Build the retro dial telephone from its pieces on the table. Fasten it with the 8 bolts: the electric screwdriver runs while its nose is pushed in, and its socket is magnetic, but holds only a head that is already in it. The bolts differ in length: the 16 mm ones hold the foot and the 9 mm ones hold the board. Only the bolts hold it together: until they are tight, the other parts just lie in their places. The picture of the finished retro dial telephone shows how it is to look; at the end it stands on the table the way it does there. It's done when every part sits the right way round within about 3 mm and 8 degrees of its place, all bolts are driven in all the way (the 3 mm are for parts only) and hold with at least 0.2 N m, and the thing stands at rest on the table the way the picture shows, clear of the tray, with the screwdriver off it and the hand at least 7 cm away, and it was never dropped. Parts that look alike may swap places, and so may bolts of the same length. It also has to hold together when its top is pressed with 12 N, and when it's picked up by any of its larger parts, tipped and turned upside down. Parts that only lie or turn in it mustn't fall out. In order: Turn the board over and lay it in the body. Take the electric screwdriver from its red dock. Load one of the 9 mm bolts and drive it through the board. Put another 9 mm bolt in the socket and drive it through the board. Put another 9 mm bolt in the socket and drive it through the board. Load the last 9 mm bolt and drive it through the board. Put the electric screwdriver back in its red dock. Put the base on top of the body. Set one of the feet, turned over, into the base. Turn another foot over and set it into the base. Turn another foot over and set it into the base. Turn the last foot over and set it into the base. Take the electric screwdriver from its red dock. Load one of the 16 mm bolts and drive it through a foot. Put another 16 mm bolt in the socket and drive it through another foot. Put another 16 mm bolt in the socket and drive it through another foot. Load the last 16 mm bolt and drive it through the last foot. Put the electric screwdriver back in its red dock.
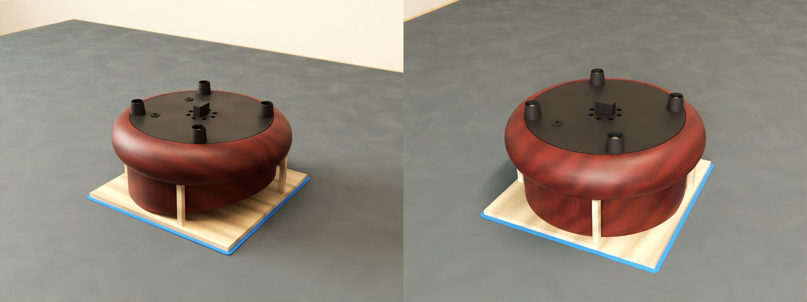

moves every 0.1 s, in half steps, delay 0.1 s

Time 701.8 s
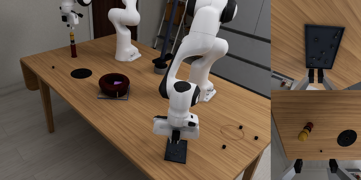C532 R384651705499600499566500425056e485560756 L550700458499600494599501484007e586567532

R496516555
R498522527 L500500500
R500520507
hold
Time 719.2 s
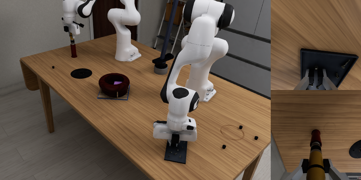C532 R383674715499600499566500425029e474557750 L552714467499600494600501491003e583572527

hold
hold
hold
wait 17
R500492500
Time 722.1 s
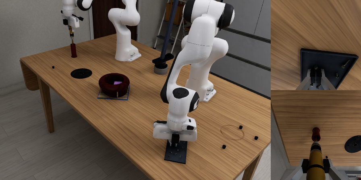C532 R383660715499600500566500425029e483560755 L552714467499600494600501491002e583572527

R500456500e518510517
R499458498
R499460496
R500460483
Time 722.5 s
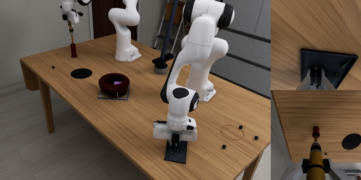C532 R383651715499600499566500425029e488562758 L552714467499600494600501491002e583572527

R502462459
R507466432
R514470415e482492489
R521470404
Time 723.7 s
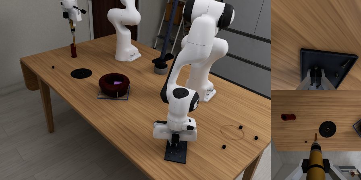C532 R399634664499600500566501425029e481557749 L552714467499600494600501491002e583572527

R553484410
R555486409
R555484409
R557486410e485488456
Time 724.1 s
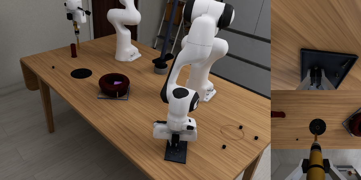C532 R410630645499600500566500425029e478554742 L552714467499600494600501491002e583572527

R559488411
R560488413
R560488413
R560488413 L500492500
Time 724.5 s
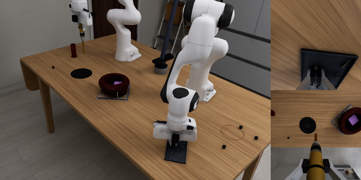C532 R423628626499600499566500425029e476551732 L552714467499600494600501491002e583572527

R561490414 L500476503
R563492418 L492460513504496502500
R566492418 L483452530510492507500
R568492417 L470446550518486514500
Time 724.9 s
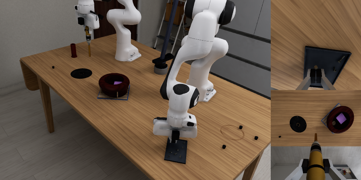C532 R436626608499600499566500425029e476550720 L551708469498600496600502493002e584569530

R571492417 L463444568531480522500
R569494418 L455444581539474526500
R572494419 L450450587545472526500
R571496422 L447454590548474527500
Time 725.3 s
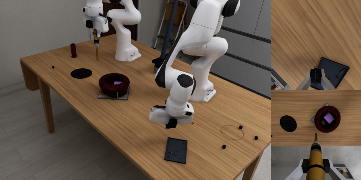C532 R450625591499600499566500425029e477550707 L543697483482597515598517511002e591561540

R574494425 L449458588549476526500
R574496425 L448462591550476523500
R574498425 L447466592553476520500
R578502427 L445470594554478519500
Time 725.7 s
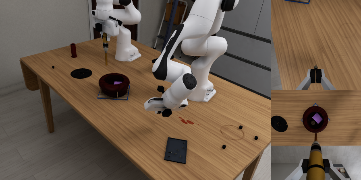C532 R465624574499600499566500425029e480552694 L533689502461583540590524536002e592557547

R579502429 L444472592554480519500
R581504432e528528437 L444474592553482518500
R585506437 L442476593555484516500
R587508440 L444478592556486515500
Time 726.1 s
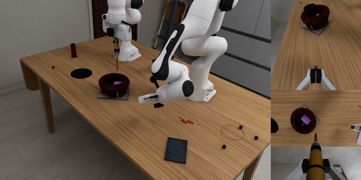C532 R482625559499600499566500425029e484557680 L521683522446558560581517557002e591557548

R586510445 L445482586555488514500e504524452
R579514456 L449488576544492509500
R564514469 L458492561526496505500
R538516481 L469498546511498504500
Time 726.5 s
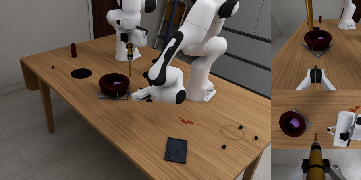C532 R499627549499600499566500425029e490564669 L510680539437532571575501566002e591560541

R520518490 L478502531
R508520497 L482504523
R503522500 L483504520
R500518500 L486506515
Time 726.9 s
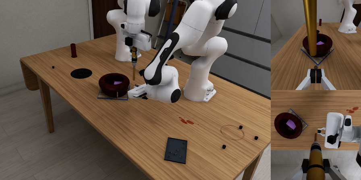C532 R503631547499600499566500425029e492567666 L506680545436529572575501566002e589561539

hold
L498500501
hold
hold
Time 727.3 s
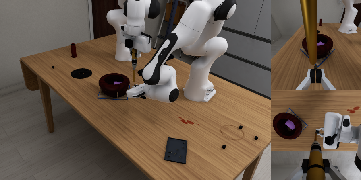C532 R503633547499600499566500425029e492567666 L504681547436529572575501566002e588562539

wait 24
R503502500
R504506502
R504510502
R504508502
R504508502
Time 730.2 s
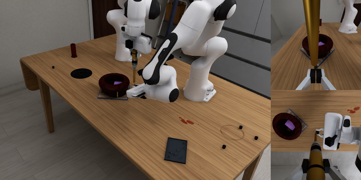C532 R504635547499600499566500425029e492567666 L504681547436529572575501566002e588562539

R504508502
R501506502
hold
hold
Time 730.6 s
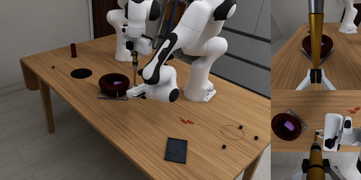C532 R505636547499600499566500425029e492567666 L504681547436529572575501566002e588562539

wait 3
R500500500
R500504500
R500508500
R500508500
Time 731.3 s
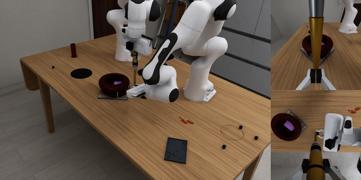C532 R505637547499600499566499425029e492567666 L504681547436529572575501566002e588562539

R500508500
R500510500
hold
R500508500
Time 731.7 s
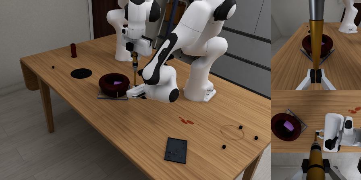C532 R505638547499600499566500425029e492567666 L504681547436529571575500566002e588562539

R500510500
hold
hold
hold
hold
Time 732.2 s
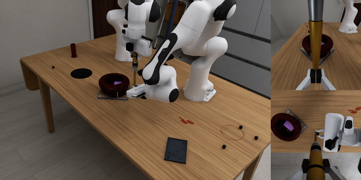C532 R505638547499600499566500425029e492567665 L504681547437529571575501566001e588562539

hold
hold
Re489500498
hold
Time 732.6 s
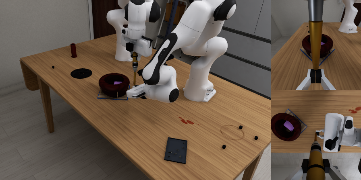C532 R505638547499600499566500425029e492567665 L504681547436529571575501566001e588562539

hold
R501510502
hold
hold
